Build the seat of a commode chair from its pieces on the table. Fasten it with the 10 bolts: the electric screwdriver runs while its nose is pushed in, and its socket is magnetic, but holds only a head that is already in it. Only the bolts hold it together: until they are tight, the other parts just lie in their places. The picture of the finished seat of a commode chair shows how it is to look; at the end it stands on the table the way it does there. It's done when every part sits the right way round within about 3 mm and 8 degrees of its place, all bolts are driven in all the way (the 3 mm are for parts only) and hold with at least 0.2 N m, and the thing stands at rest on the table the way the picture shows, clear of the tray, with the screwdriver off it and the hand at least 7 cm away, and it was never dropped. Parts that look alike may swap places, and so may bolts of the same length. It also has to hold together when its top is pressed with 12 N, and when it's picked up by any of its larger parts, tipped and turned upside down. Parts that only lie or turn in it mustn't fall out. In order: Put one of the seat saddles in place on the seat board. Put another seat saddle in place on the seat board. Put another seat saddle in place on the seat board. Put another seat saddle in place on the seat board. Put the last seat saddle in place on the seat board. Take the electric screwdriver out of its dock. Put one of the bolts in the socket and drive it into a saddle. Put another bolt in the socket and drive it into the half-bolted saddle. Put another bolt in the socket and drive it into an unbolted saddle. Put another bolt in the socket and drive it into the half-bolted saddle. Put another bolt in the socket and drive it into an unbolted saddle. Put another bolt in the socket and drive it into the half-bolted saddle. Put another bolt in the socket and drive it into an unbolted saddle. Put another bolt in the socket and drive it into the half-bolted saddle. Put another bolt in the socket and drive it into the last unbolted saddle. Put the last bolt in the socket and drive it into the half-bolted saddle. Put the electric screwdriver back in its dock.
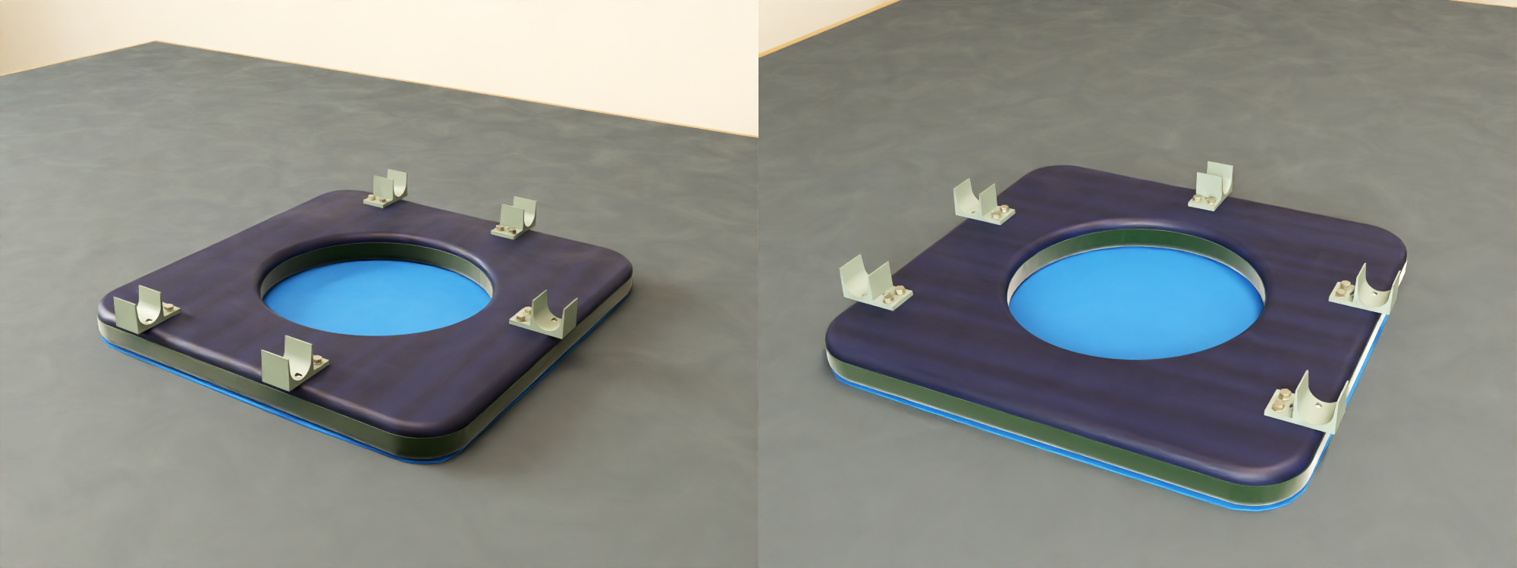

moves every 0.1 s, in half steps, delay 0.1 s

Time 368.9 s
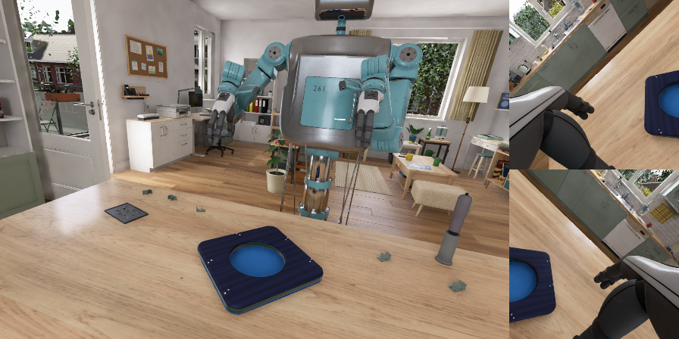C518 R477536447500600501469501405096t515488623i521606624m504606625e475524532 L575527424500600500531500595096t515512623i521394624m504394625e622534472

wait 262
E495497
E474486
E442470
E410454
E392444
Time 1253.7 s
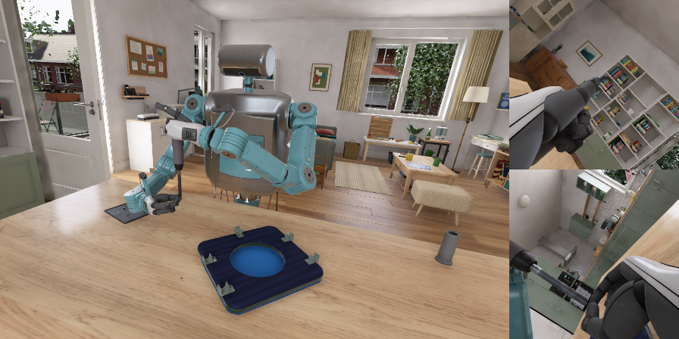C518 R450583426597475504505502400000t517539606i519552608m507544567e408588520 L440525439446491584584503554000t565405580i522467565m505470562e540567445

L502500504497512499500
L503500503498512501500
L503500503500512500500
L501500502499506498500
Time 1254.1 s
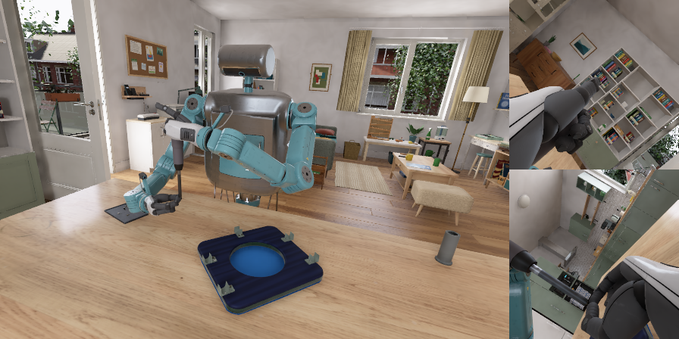C518 R450583426597475504505502400000t517539606i519552608m507544567e408588520 L441525440454491588588503547000t565405580i522467565m505470562e538565444

L497500499497496499500
L498498496498492501500
L499494498500492500500
L499490498500494500500
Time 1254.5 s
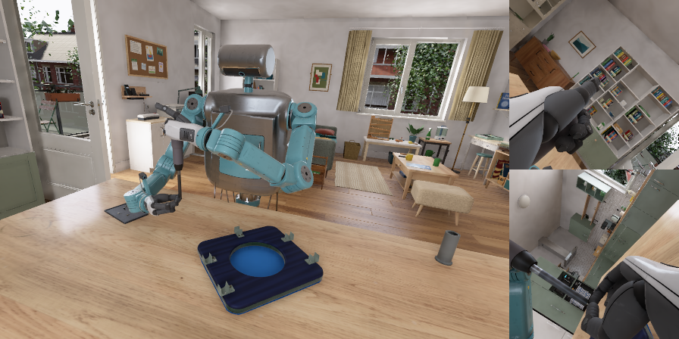C518 R450583426597475504505502400000t518539606i519552608m507544567e408588520 L441525439452491587587502548000t565405580i522467565m505470562e538566444

L500490500
hold
hold
hold
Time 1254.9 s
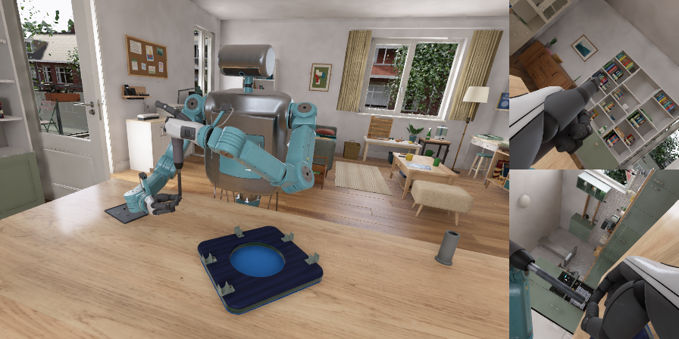C518 R450583426597475504505502400000t518539606i519552608m507544567e408588520 L440524439450490586586502550000t565405580i522467565m505470561e539565444

hold
hold
hold
hold
L499498503
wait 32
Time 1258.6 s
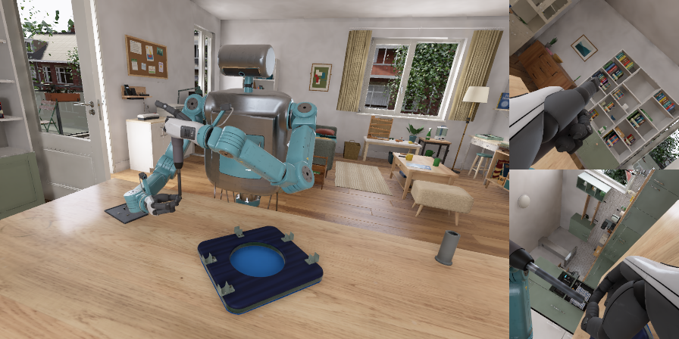C518 R450583426597475504505502400000t518540606i519552608m507544567e408588520 L440523439450490586586502550000t565405580i522467565m505470561e539565444

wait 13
R500502500t500501500
Ri500499500
Rt500499500i500501500
Rt500498500i500502500
Rt500494500i499507500m500500502
Rt500496500i499507500
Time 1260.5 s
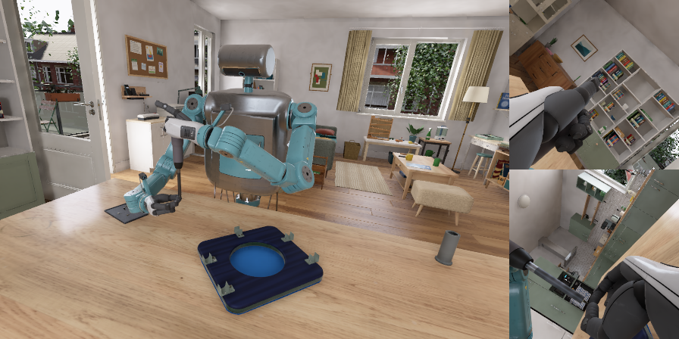C518 R450583426597475504505502400000t518536606i519556608m507544568e408588520 L440523439450490586587502550000t565405580i522467565m505470561e539565444

Rm500500502
Rm499500502
Rm499500502
Rm500500502 L500498500
R498502501m500500502 L500496500
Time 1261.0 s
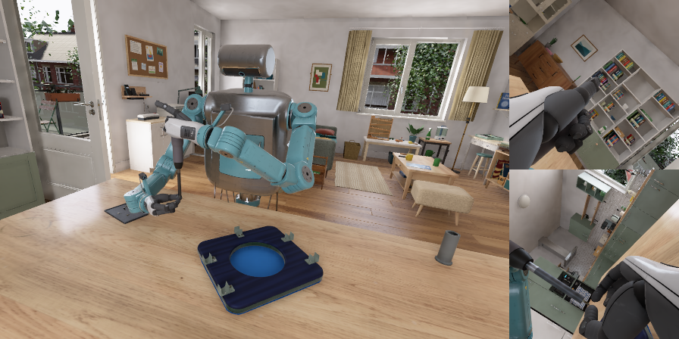C518 R450583426597475504505502400002t518535606i518559608m506544571e408588520 L440523439450490586587502550000t565405580i522467565m505470561e539565444

R490506502m500500502 L500492500
R481510502499500503500t500501501i500499500m500500503 L500488500
R466514508500504511500t500502500i500497499m500500501 L502490499497496499500
R453518518500508520500t500502499m500500498 L505498496497490499500
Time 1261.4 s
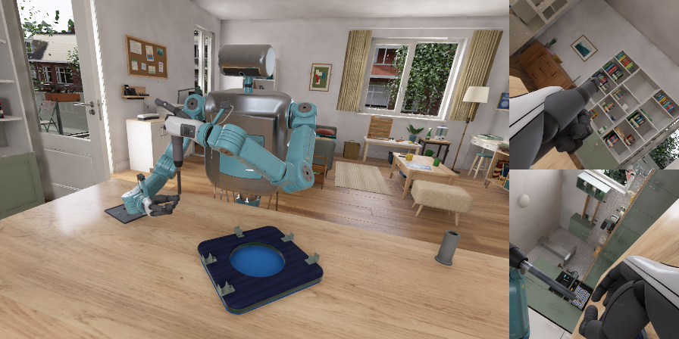C518 R446585427598478503503502400000t518536606i518559608m506543574e406588520 L440522439449491586586503551000t565405580i522467565m505470561e539565444

R438522534499512533500m500500497 L510518489497480499500e537516505
R431522546500516544500t500499500i500501500m500500502 L517536479500472500500
R427522554501520552500t500499501m500500502e427466587 L531542462498468501500
R426522556503522556500m500500502 L544536446497470499500
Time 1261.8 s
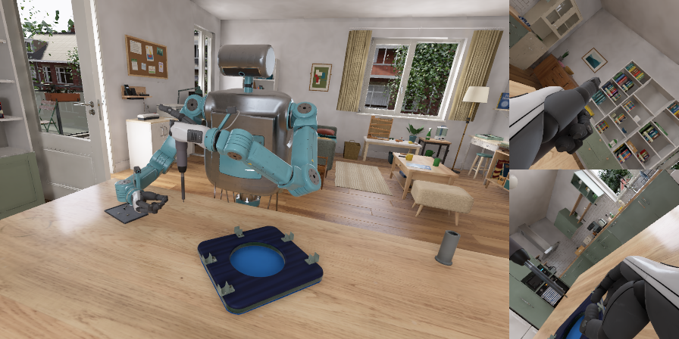C518 R430592436599513489489501401000t518536606i518558608m506543573e394583535 L445529432433491573573503568000t565405580i522467565m505470561e548570446

R426524556505522557500m500500501 L554522428497476499500
R426526556510522557500 L558510418498484501500
R427528558512524556500 L558500413498488501500
R429526557514524557500 L558496413499490498500
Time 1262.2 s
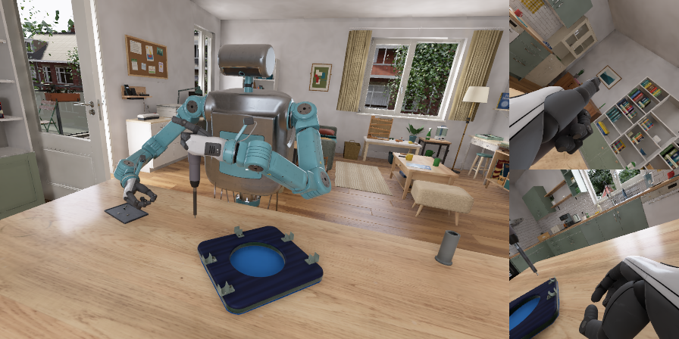C518 R415599446584549477474501404000t518536606i518559608m506543574e379568553 L455531417425491565565504576000t565405580i522467565m505470561e555570447

R436524554516522552500 L556494414499490498500
R441520550516518547500e472434541 L553496416499490498500
R440524548519520548500e504482544 L551498417497488499500
R433530551521524552500 L553496416497488499500
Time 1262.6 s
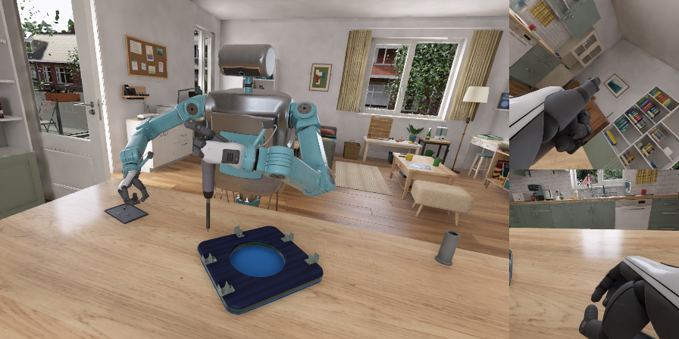C518 R401605457557578475460500408000t518536606i518559608m506543574e372554563 L466531399420492559559504580000t565405580i522467565m505470561e558566444

R434534549522524549500 L552504420500486500500
R442538543522522545500 L548520426500482500500
R456540530519518533500 L540540441497476499500
R475540518514512522500 L530556459497470499500e525526522
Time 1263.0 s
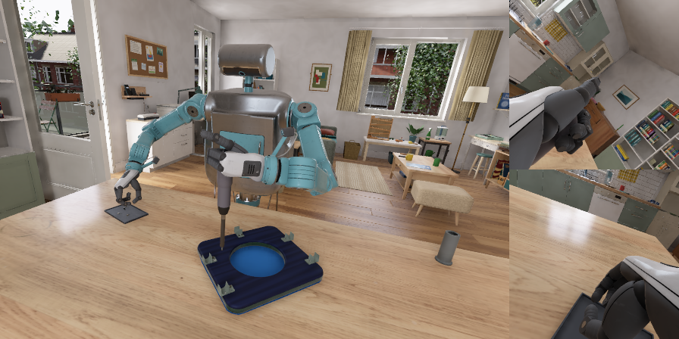C518 R388613466526594480447497415000t518536606i518559608m506543574e376558568 L476535383413491549548504587000t565405580i522467565m505470561e559564443

R489534509507506512500 L520570476499470498500
R499524503 L514576487499474498500
R502516499 L507568495497484499500
L502554499499492498500
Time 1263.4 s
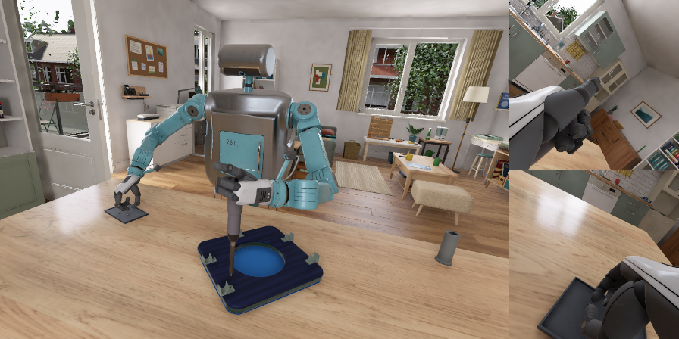C518 R387618467521596483445497417000t518536606i518559608m506543574e379562568 L479550379406492532532505595000t565405580i522467565m505470561e562572450

L500536500
L500524500
L500510500
hold
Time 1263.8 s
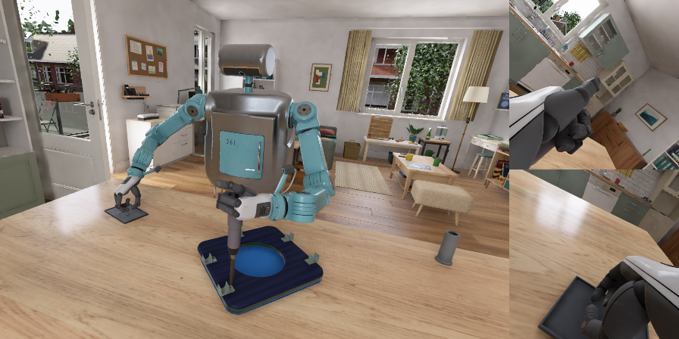C518 R387618467521596483445497417000t518536606i518559608m506543574e379562568 L479556378405492531531505595000t565405580i522467565m505470561e561574451

hold
hold
hold
hold
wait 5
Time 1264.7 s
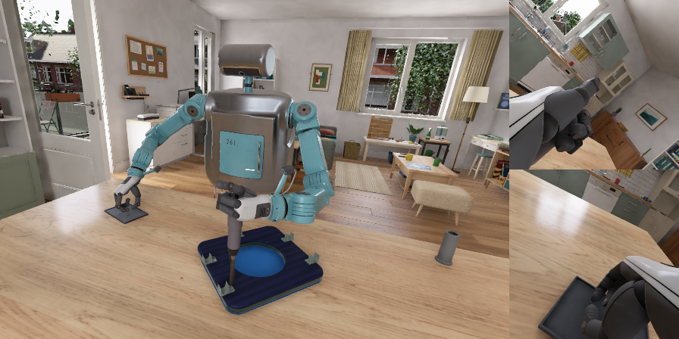C518 R387618467521596483445497417000t518536606i518559608m506543574e379562568 L479556378405492531531504595000t565405580i522467565m505470561e561574451

hold
hold
hold
hold
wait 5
